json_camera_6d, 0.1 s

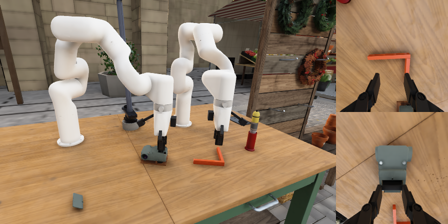R -24 129 791, -3 94 33, 14 -32 94, 42. L 223 112 820, -3 94 33, -13 32 -94, 50. Camera 480, 3 -94 -33
{"right": {"position": [-0.024, 0.129, 0.791], "rotation": [-0.990, -0.075, 0.117, 0.135, -0.324, 0.936], "gripper": 0.042}, "left": {"position": [0.223, 0.112, 0.820], "rotation": [0.991, 0.072, -0.117, -0.134, 0.320, -0.938], "gripper": 0.050}}

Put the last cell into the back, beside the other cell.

{"right": {"position": [-0.030, 0.131, 0.793], "rotation": [-0.989, -0.076, 0.124, 0.142, -0.323, 0.936], "gripper": 0.034}, "left": {"position": [0.223, 0.112, 0.820], "rotation": [0.991, 0.073, -0.117, -0.134, 0.319, -0.938], "gripper": 0.050}}
